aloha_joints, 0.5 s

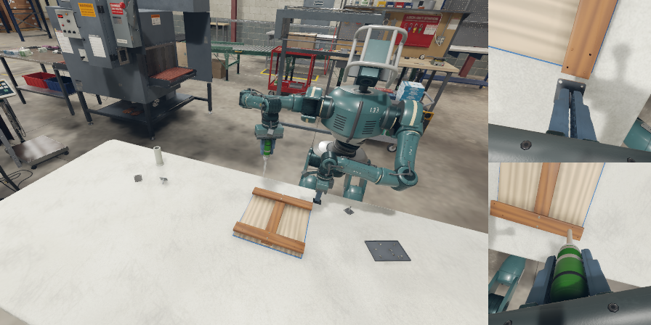R joints 98 71 -81 111 98 -105 11, 400 -340 1058, 0 0 -100, 50 -87 0, 31. L joints 61 0 -78 89 61 -99 -4, 373 -82 856, -1 0 -100, -100 -4 1, 5. Torso joints 394. Base. Camera 1264 -148 1595, -78 -27 -56, -35 94 4
[1.068, 0.008, -1.368, 1.560, 1.063, -1.735, -0.072, 0.04, 1.705, 1.235, -1.411, 1.932, 1.717, -1.826, 0.197, 0.28, 0.394, 0.000, 0.000, 0.000]

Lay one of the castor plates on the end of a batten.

[1.046, -0.125, -1.416, 1.397, 1.020, -1.670, -0.123, 0.00, 1.706, 1.235, -1.410, 1.932, 1.718, -1.826, 0.197, 0.00, 0.394, 0.000, 0.000, 0.000]
